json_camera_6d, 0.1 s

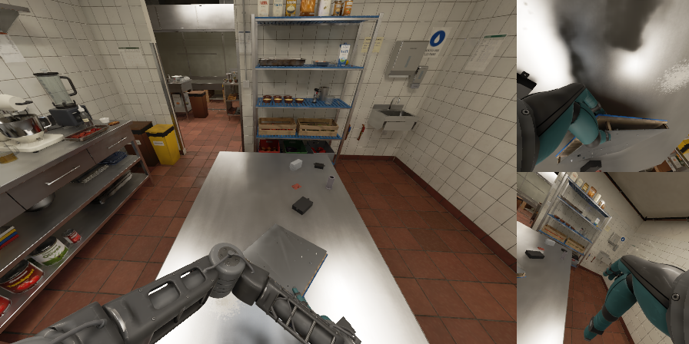R 449 323 268, 19 46 87, 35 -86 38, 96, tips 15 -12 123, 21 106 124, 4 106 126, -13 106 122. L 123 424 595, -40 -48 78, -7 -84 -54, 13, tips 11 -25 123, 22 -51 126, 3 -55 129, -11 -57 121. Base. Head 43 35. Camera 1525, 0 -82 -58
{"right": {"position": [0.449, 0.323, 0.268], "rotation": [-0.919, -0.232, 0.320, 0.349, -0.856, 0.381], "gripper": 0.096, "thumb": [0.015, -0.012, 0.123], "index": [0.021, 0.106, 0.124], "middle": [0.004, 0.106, 0.126], "ring": [-0.013, 0.106, 0.122]}, "left": {"position": [0.123, 0.424, 0.595], "rotation": [-0.916, 0.267, -0.300, -0.066, -0.836, -0.544], "gripper": 0.013, "thumb": [0.011, -0.025, 0.123], "index": [0.022, -0.051, 0.126], "middle": [0.003, -0.055, 0.129], "ring": [-0.011, -0.057, 0.121]}, "base": [0.000, 0.000, 0.000], "head": [0.759, 0.616]}

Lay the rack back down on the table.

{"right": {"position": [0.450, 0.322, 0.268], "rotation": [-0.919, -0.232, 0.320, 0.349, -0.856, 0.381], "gripper": 0.096, "thumb": [0.015, -0.012, 0.123], "index": [0.021, 0.106, 0.124], "middle": [0.004, 0.105, 0.126], "ring": [-0.012, 0.106, 0.122]}, "left": {"position": [0.124, 0.424, 0.592], "rotation": [-0.919, 0.267, -0.288, -0.066, -0.827, -0.558], "gripper": 0.000, "thumb": [0.018, -0.067, 0.105], "index": [0.018, -0.021, 0.110], "middle": [0.006, -0.033, 0.116], "ring": [-0.011, -0.051, 0.119]}, "base": [0.002, -0.002, 0.009], "head": [0.758, 0.616]}
